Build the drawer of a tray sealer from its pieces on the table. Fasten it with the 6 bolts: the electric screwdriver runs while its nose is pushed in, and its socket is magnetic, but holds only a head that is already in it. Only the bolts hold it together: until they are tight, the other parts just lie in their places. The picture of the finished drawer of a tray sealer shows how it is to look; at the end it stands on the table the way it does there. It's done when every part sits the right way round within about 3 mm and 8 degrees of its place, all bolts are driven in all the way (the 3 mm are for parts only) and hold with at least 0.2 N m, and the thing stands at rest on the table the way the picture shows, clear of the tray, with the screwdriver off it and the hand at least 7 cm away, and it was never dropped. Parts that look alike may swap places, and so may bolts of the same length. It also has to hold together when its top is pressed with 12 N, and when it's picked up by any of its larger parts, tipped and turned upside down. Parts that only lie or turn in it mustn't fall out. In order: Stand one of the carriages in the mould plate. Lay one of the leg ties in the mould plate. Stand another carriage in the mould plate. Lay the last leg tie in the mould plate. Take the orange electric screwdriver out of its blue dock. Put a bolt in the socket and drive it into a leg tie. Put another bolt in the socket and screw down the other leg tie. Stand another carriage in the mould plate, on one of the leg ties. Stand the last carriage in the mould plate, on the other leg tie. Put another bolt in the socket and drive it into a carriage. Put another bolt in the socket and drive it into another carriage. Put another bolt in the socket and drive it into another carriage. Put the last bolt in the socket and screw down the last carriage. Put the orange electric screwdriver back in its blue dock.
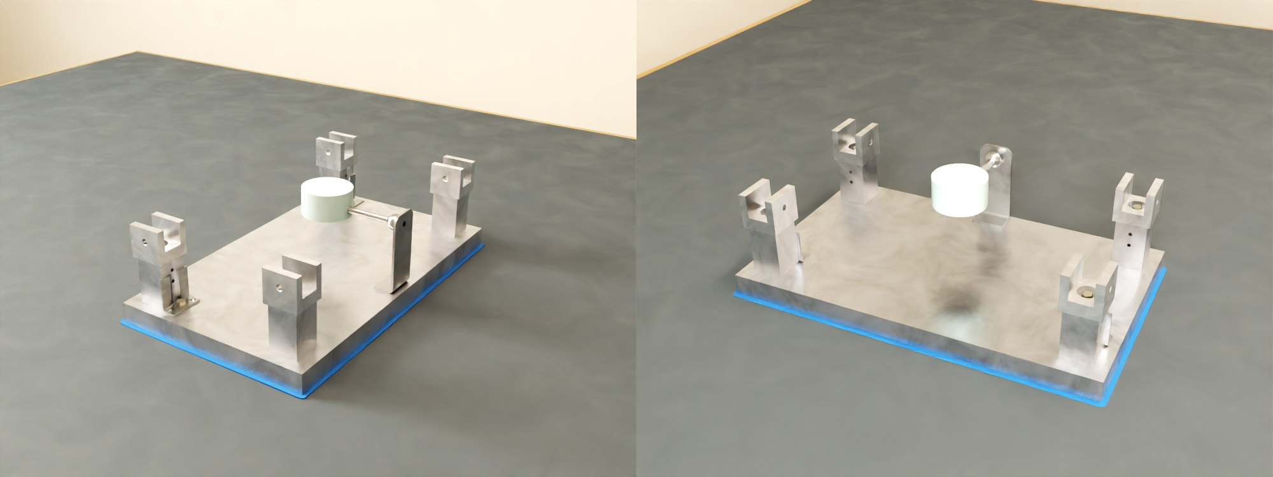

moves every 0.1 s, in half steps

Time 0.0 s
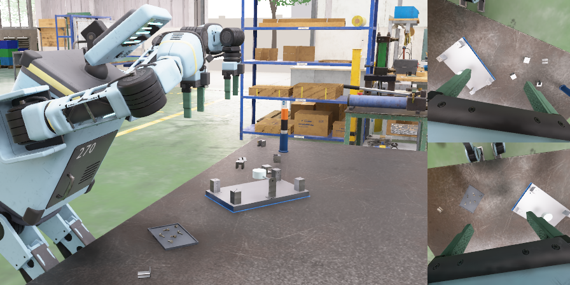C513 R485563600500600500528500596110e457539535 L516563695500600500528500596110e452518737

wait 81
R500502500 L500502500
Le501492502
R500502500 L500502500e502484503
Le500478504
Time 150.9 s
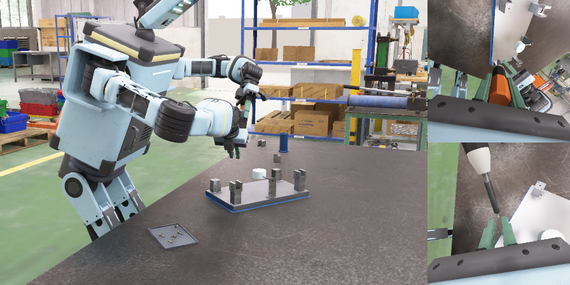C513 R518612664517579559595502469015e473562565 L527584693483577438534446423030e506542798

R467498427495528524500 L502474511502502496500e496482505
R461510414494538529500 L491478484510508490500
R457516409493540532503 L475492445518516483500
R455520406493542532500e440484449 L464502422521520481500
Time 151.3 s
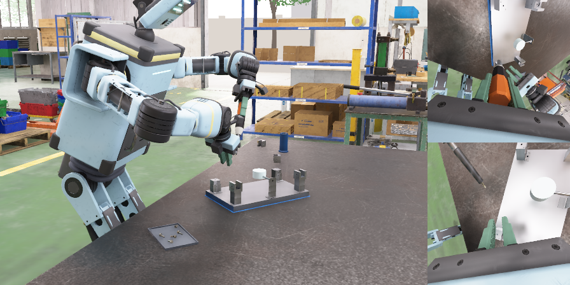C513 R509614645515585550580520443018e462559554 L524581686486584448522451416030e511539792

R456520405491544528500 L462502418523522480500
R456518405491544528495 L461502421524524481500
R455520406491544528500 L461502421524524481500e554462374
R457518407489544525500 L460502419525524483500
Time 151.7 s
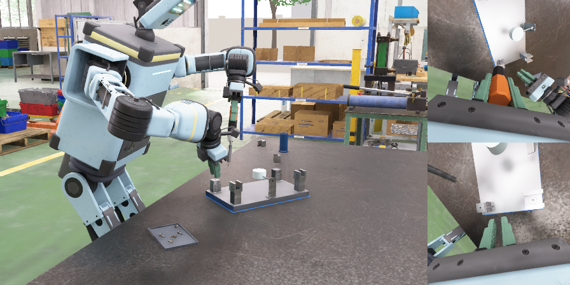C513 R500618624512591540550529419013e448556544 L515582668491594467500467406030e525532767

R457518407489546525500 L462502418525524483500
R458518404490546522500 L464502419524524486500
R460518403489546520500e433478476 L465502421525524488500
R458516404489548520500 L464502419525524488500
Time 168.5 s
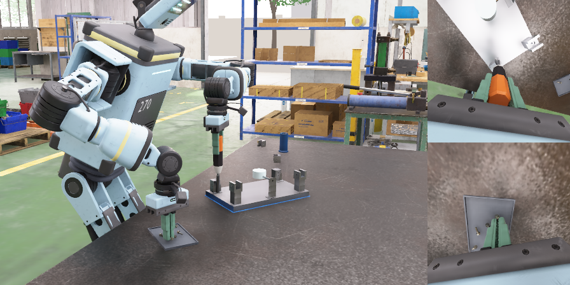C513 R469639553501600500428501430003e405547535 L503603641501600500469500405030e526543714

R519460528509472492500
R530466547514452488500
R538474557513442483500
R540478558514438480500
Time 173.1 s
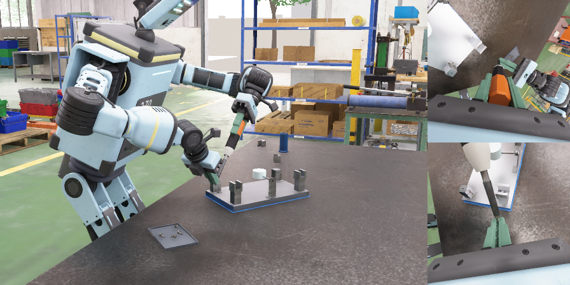C513 R501616603536579550581500441003e419550535 L516585623463577448473437427030e527558727

R503498501
R504496502
hold
R502496503
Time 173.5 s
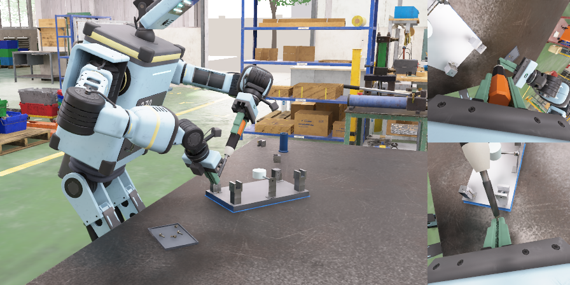C513 R501616603536579550581500441003e420550535 L516585624463577448473437427030e528557728

R502496503
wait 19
R501498502
R501500502
R501500502500500500500
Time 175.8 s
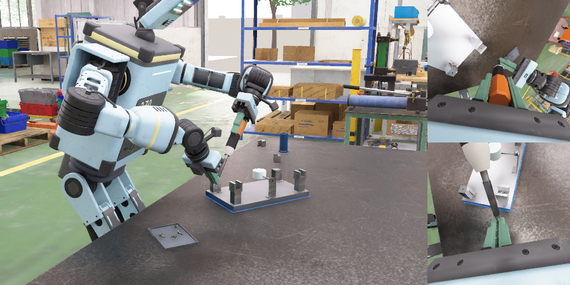C513 R501616603536579550581500441003e420550535 L516585624463577448473437427030e528557728

R501500502
hold
R501500502
R501498502
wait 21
R501494502
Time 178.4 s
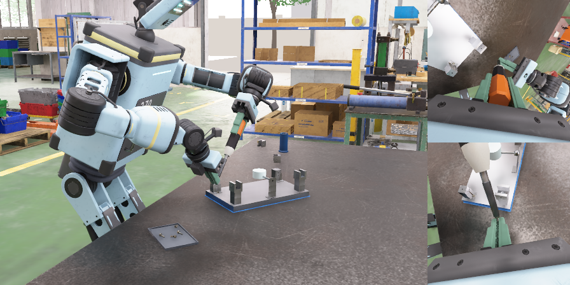C513 R501616603536579550581500441003e420550535 L516585624463577448473437427030e528557728

R502492503
R504490507
R505488509
hold
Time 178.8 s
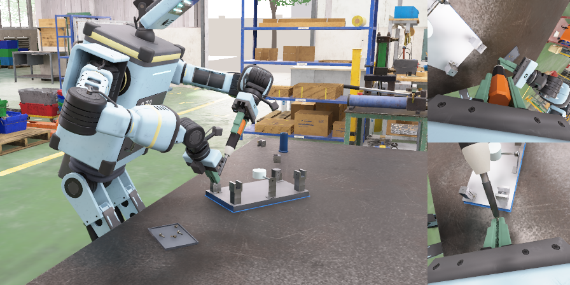C513 R501615603535580549581501441003e421550535 L516585624463577448473437427030e528557728

R504490507
R503492505
hold
R502496503
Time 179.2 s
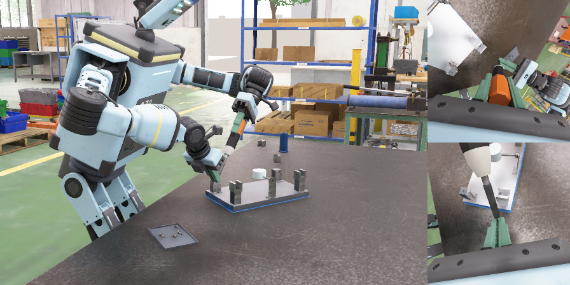C513 R502615604535580549581500441002e421550535 L516585624463577448473437427030e528557728

R501500502
R500502500
R499500498
R499500498
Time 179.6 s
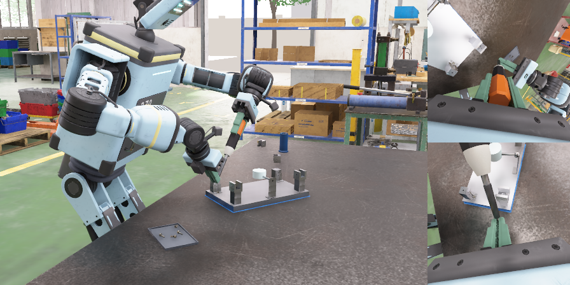C513 R501615603536579550581500441003e421550535 L516585624463577448473437427030e528557728

hold
hold
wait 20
R501500502502500499515
R501500502502500499512
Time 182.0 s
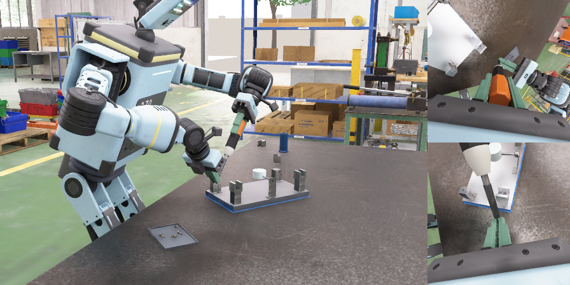C513 R501616603536579550581500441003e420550535 L516585624463577448473437427030e528557728

hold
hold
R497496495
R490482487
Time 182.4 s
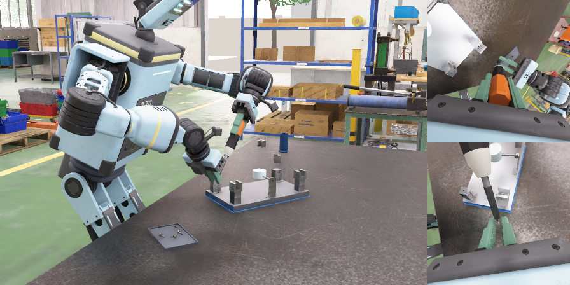C513 R501615603536579550581500441015e420550535 L516585623463577448473437427030e527558727

R484470481 L502492503
R484470481 L510478513
R488476486 L520464526501504495500
R493488492 L534456538505510485500
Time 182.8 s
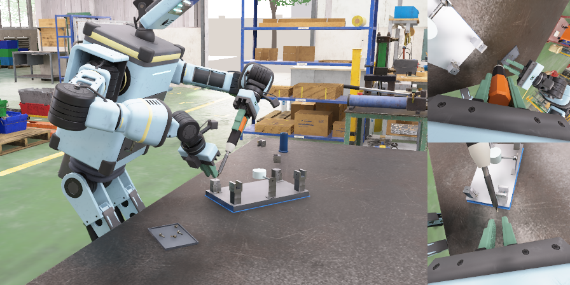C513 R498609599536579550581500441015e414547534 L518581626464578449471438427030e528555729

L548460551510516478500
L560476564514520473500
L568492574516522472500
L571500579516524472500
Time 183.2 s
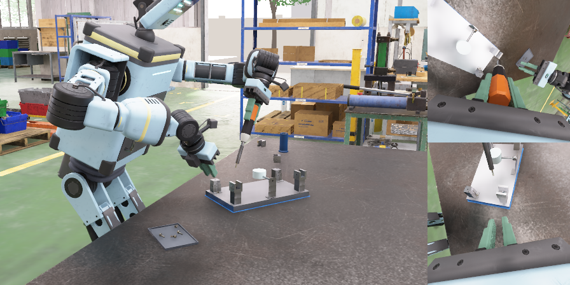C513 R498609599536579550581500441015e414547534 L530576640473589462450454427030e530546734

L571502579517526474500
L572500576520524475500
L575500577520524475500
L573504578521526476500
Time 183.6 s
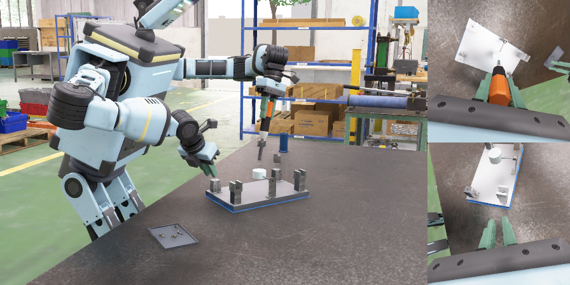C513 R498609599536579550581500441015e414547534 L546576657486597480429476434030e530540740

L568516574522526478500
L559530563521526481500
L545540546519522484500
L523542524511514491500
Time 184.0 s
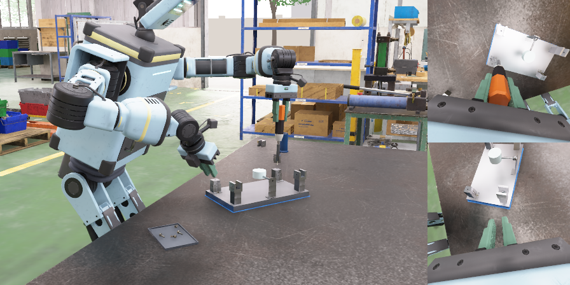C513 R498609599536579550581500441015e414547534 L559583671498600497415497447030e530538743

L508534507504506495500
L501516502
L500502500
hold
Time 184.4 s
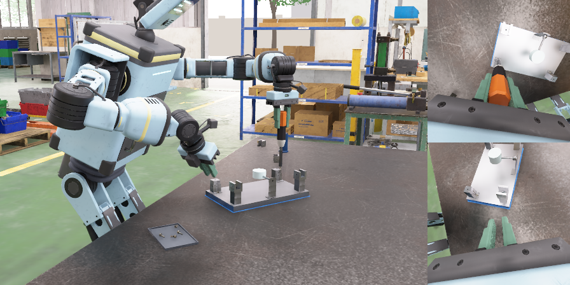C513 R498609599536579550581500441015e414547534 L561587672500600499414500449030e530540743

hold
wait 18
L498502501
L499510503
L500520504
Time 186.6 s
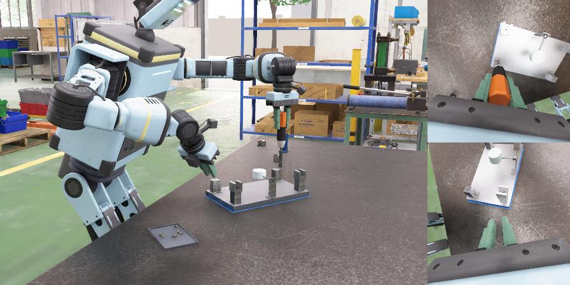C513 R498609599536579550581500441015e414547534 L560589672500600499414500449030e530541744

L500528504
L499530503
L498526501
L497520502
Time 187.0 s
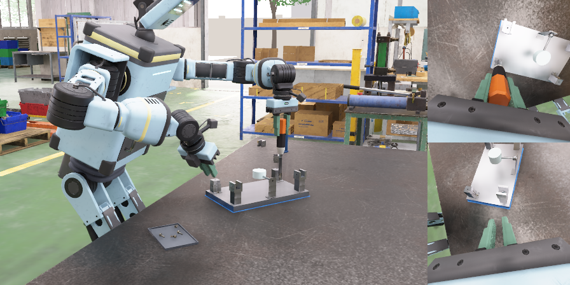C513 R498609599536579550581500441015e414547534 L560595673500600499414500449030e530544745

L499514503
L501508502e500496500
L500506500
L500504500
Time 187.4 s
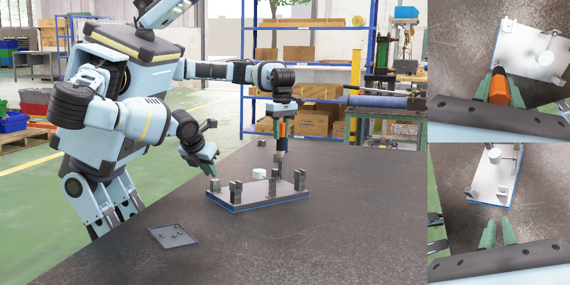C513 R498609599536579550581500441015e414546534 L560598673500600499414500449030e530544745

L498504501
hold
L500500500
hold
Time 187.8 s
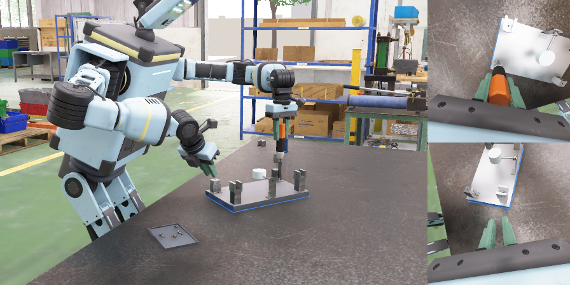C513 R498609599536579550581500441015e414547534 L560599674500600499414500449030e530545745

L499500498
L499500498
L500502500
hold
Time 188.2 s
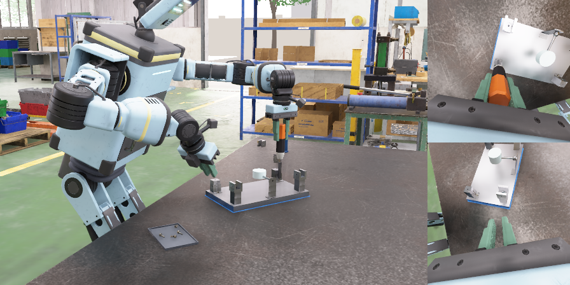C513 R498609599536579550581500441015e414547534 L560599673500600499414500449030e530545745

hold
hold
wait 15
L498504501
L498510501
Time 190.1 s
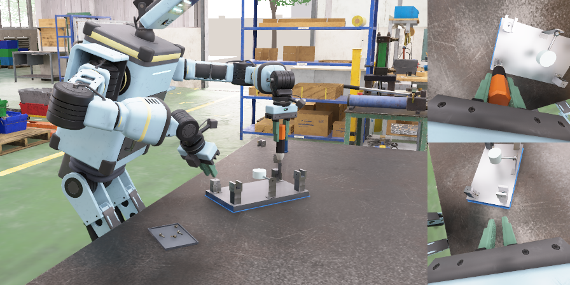C513 R498609599536579550581500441015e414547534 L560600674500600499414500449030e530545745

L500512500
L499512498
L499514498
L500512500500500500500
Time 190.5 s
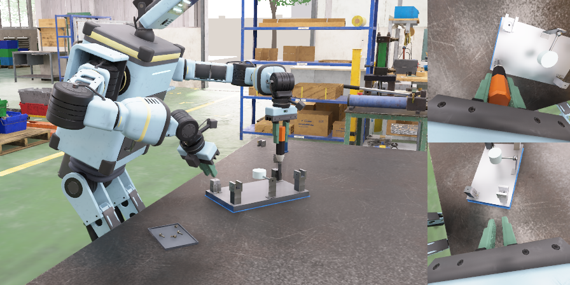C513 R498609599536579550581500441015e414547534 L560601673501600499414500449030e530546745

hold
L500512500
L500512500
L500512500
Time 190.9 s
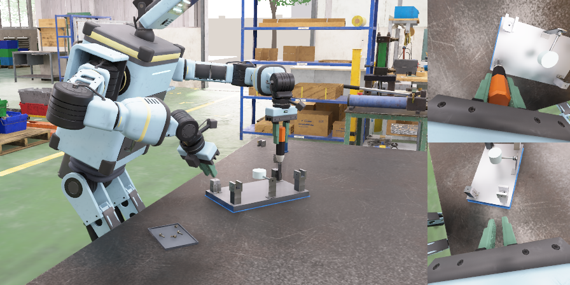C513 R498609599536579550581500441015e414547534 L560602673500600500414500449030e530546745

hold
L500512500
hold
L500514500
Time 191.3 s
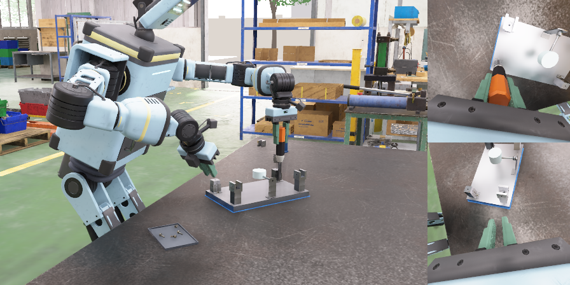C513 R498609599536579550581500441015e414547534 L560602673500600500414500449030e530546744

hold
hold
hold
hold
